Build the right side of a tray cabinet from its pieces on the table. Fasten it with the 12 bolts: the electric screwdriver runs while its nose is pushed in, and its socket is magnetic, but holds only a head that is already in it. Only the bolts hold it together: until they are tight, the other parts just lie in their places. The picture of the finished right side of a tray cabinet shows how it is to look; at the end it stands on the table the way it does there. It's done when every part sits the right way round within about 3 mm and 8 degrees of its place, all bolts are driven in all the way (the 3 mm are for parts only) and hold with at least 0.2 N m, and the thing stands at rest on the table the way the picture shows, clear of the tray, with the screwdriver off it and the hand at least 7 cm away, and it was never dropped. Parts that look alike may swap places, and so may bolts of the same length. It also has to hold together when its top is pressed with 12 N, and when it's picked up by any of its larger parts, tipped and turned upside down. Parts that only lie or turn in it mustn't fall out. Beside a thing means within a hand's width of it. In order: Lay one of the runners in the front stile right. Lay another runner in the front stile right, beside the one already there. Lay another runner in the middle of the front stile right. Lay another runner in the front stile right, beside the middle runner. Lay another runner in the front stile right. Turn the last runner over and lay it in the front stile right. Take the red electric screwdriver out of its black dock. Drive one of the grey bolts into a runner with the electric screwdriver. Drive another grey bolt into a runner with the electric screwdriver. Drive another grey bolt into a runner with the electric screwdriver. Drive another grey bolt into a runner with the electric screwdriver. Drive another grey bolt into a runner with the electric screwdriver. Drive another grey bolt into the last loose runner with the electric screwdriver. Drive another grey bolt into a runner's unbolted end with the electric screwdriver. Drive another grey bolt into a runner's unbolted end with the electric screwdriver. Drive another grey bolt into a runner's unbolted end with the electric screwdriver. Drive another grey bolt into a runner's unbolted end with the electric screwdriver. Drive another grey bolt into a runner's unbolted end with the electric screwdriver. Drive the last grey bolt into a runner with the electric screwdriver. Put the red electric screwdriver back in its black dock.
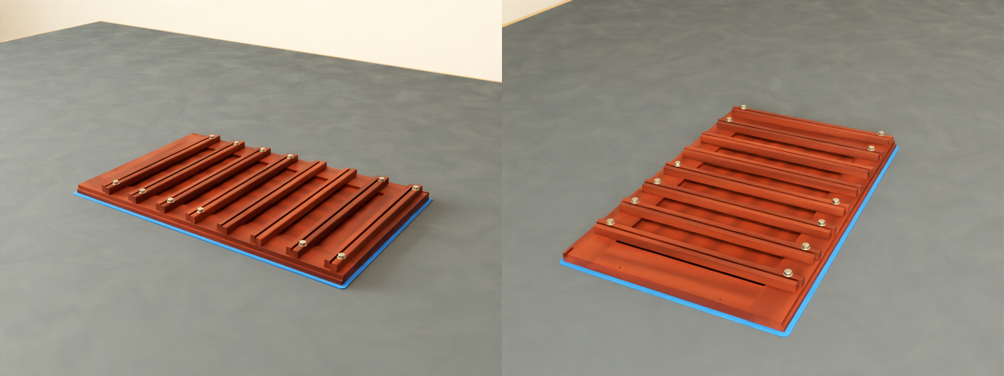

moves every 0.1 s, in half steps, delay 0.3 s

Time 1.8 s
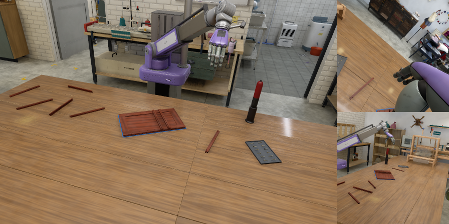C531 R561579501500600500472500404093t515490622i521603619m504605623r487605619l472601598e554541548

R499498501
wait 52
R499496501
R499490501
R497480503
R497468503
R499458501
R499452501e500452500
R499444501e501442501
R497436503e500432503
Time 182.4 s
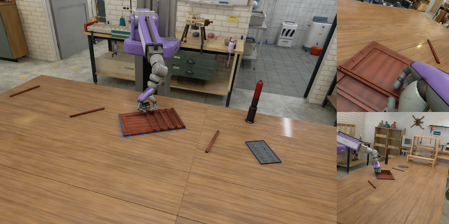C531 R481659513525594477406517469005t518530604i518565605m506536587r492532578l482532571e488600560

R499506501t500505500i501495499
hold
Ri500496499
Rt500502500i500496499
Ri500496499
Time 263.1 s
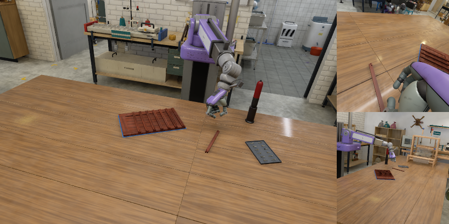C531 R571640478526593476406519471005t517530604i518565605m506536587r492532578l482532570e580584527

B495542500
B496536500
B497528500
B498520500
B499511500
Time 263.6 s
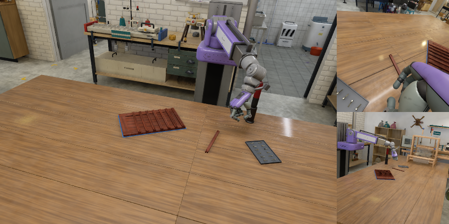C531 R595640474526593476406519471005t517530604i518565605m506536587r492532578l482532570e604584523

hold
hold
hold
hold
hold
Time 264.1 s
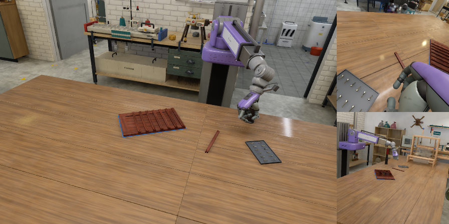C531 R601640473526593476406519471005t517530604i518565605m506536587r492532578l482532570e609584522

hold
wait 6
R494498500500502500500
R487498498500506500500
R472496494499514501500
R455494491499522501500
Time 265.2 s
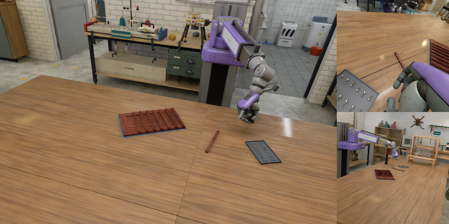C531 R601640473526593476406519471005t517530604i518565605m506536587r492532578l482532570e609584522

R442496486499528501500
R439500486499532501500
R438506485497534503500
R439510486497534503500
R435516488499534504500
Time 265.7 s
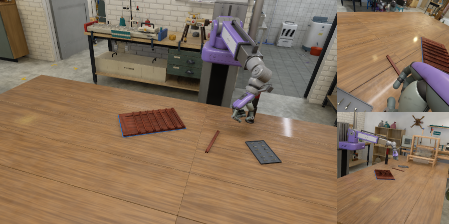C531 R590639470520593470402518489005t517530604i518565605m506536587r492532578l482532570e604585516

R435520490499534504500
R435526493499534504500
R436532497499534501500
R439536500500534503500
R446538502500532503500
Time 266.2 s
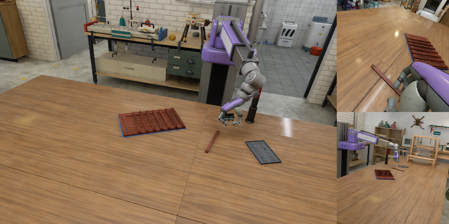C531 R574644467509593464403516518005t517530604i518565605m506536587r492532578l482532570e597589508

R456532501500526503500
R467526501500518503500
R479514501500512503500
R489506503
hold
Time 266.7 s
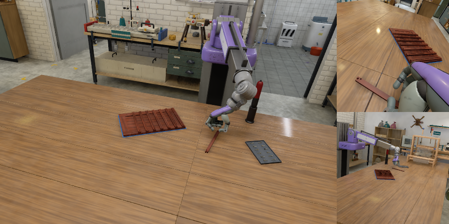C531 R561653467498593463410514540005t517530604i518565605m506536587r492532578l482532570e590597502

hold
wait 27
R499502499
R499510496499502499500
R499524493499504499500
R499538490
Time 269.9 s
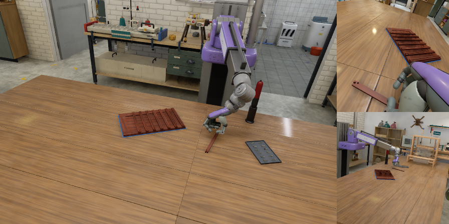C531 R560654467497593464411513543005t517530604i518565605m506536587r492532578l482532570e589598501

R500540492500504500500
R502534493
R503524497
R501516499
R500506500
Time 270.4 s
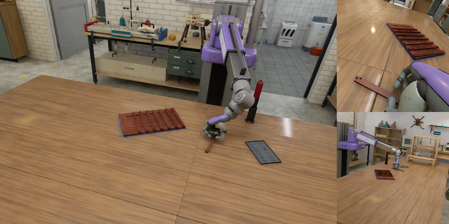C531 R560661464496593463412514545005t517530604i518565605m506536587r492532578l482532570e589604498

R499502501
Ri500501500
hold
Ri500501501
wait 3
Ri499502502
hold
Rt501503500i500498501
Rt500502499i500499500
Rt500504499i500497499m500499496r500499496l501500497
Ri500497499m500498496l501499496
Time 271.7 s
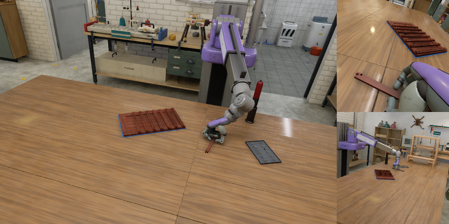C531 R560664464496593463412514545005t517531604i518565605m506536587r492532578l482532570e590608497

R500498500m500498496r500499496
Rt500502499m500498496r500499496l501499496
R499498501t500499501i500501501m500501503r500501503l500501503
Rm500501503r500501503l500501502
Rt500501501i500498500m500502505r500501504l499501506
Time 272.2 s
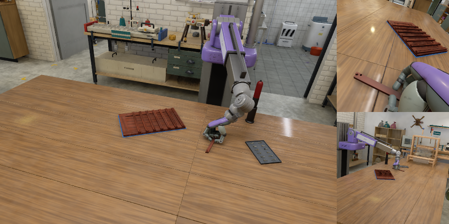C531 R561665464496593463412514545000t517535603i519561604m506534582r492531575l483531566e590608497

R500500503t500504500i500496499
Rt500505500
Rt500500499i500499500m500501501
Rt500502498i500498499m500500498r500499498l501500498
Rm500498496r500499496l502499496
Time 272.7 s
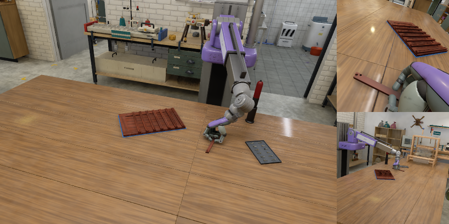C531 R561665464496593463412514545000t517535604i519559604m506536586r492531578l482532571e590608497

R499500501t500504499i500497499
Rm500498496r500499496l501499496
Rm500498496r500499496l501500497
Rm500499496r500499496l501500497
Rm500499496r500499496l501500497
Rr500499496
Rm500500497l500500498
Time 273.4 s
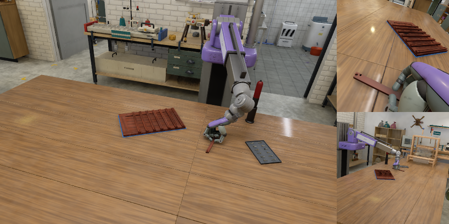C531 R561665464496593463412514545000t517536604i519559604m507533580r492530573l483531565e590608497

Ri501497498r500500497
hold
R499498501
R499496501r499500498
R499490501
R499482501i500498499
R499472501t501504498i500498499
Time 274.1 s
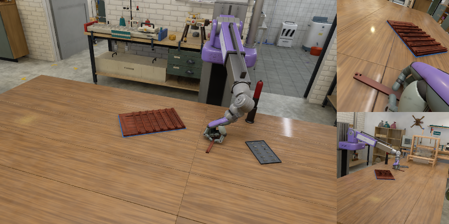C531 R561665464496593463412514545000t517536604i519559604m507533576r492529569l483531561e590608497

R500466503
R500470503
R499478501
R500488500
hold
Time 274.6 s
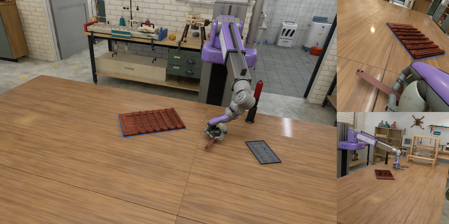C531 R561659464496593463412514545000t518537604i519558603m507533576r492529568l482531561e590603497

R499498501
hold
hold
hold
hold
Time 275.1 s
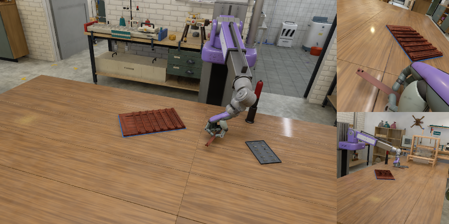C531 R561657464496593463412514545000t518537604i519558603m507533576r492529568l482531561e590602497

Rt500504497
hold
Ri500498500
hold
hold
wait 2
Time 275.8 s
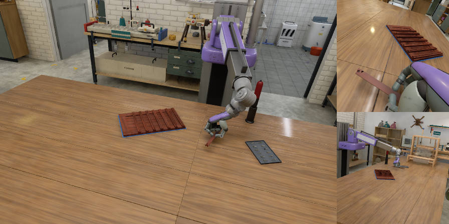C531 R561657464496593463412514545000t518537604i519558603m507533576r492529568l482531561e590602497

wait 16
R496496501
R484494501500498500500
R466490497499494499500
R439486492500488497500
R417480486500484497500
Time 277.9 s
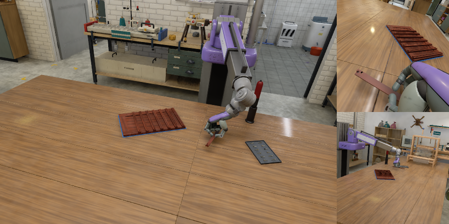C531 R560657464496593463412514545000t518537604i519559604m507533576r492529568l482531561e589601497

R403478486501480499500
R397476488500478497500
R395474492500478497500
R391474497500478497500
R387478504500478500500
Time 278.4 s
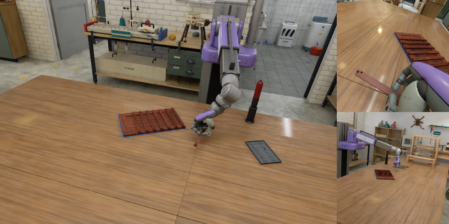C531 R540653461504593464407516532000t518537604i519559604m507533576r492529568l482531561e570597497

R384482512500478500500
R387484518500478497500t500503498
R391484522500478497500
R391490528501478499500
R395496535501478499500
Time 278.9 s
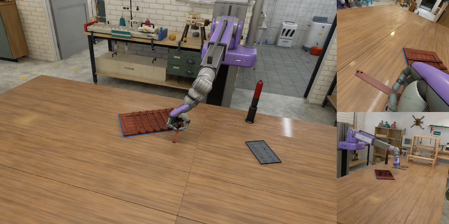C531 R513648462512594467403518514000t518537604i519559604m507533576r492529568l482531561e543593501

R397498541501478499500
R397500546501478499500
R400502549501478499500
R404506551501478499500
R410508556501478499500i500497498
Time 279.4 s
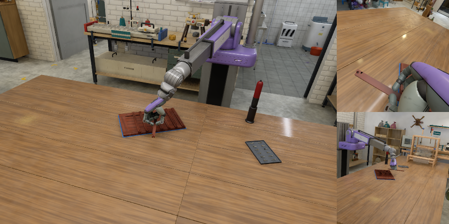C531 R487648471520594472402520495000t517537604i519558604m507533576r492529568l482531561e517592511

R414510561501480499500
R420508564501480499500
R424506565503480500500
R428508569503480500500
R435512565503482500500
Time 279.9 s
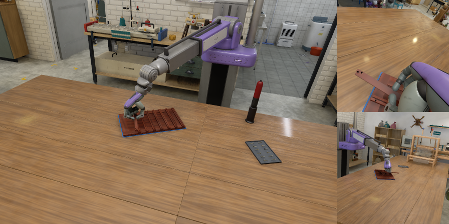C531 R465650485527594478405522477000t517537604i519558604m507533576r492529568l482531561e494593524

R450520554501488499500
R467526538500492500500
R484524521
R496516507
hold
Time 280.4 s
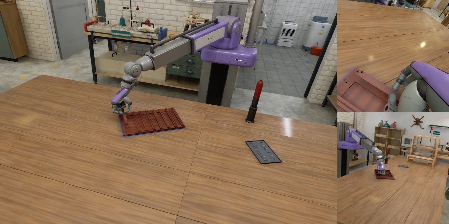C531 R452654498530594483409523466000t517537604i519558603m507533576r492529568l482531561e480595535

hold
hold
Ri500498499
hold
hold
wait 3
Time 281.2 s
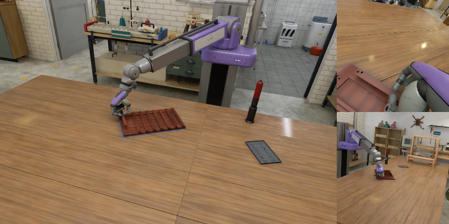C531 R450657500530594483409523465000t517537604i519558603m507533576r492529568l482531561e478599537

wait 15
R500500503
R501504504499500499500t500504497
R501510507496502499500
R501514507494504500500
R501516507494504500500
R501514504
R501510501
R500506500
